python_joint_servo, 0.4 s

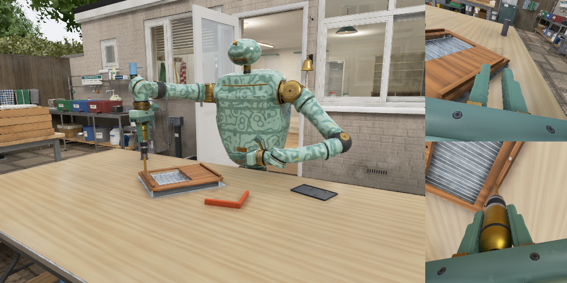R joints 106 28 -92 65 -123 113 81, 625 -208 967, 0 0 -100, 98 17 0, 30. L joints 23 51 -41 112 147 -55 103, 378 84 874, 0 -100 -8, -100 0 0, 18. Torso joints 259. Base. Camera 1456 730 1182, -80 -56 -19, -57 82 -2
right.servo_j([1.855, 0.483, -1.605, 1.141, -2.148, 1.966, 1.412])
right.gripper.move(0.030)
left.servo_j([0.401, 0.883, -0.710, 1.963, 2.570, -0.963, 1.805])
left.gripper.move(0.018)
torso.move(0.259)
base.move(0.000, 0.000, 0.000)

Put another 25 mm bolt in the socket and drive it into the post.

right.servo_j([1.846, 0.486, -1.603, 1.146, -2.149, 1.959, 1.418])
right.gripper.move(0.018)
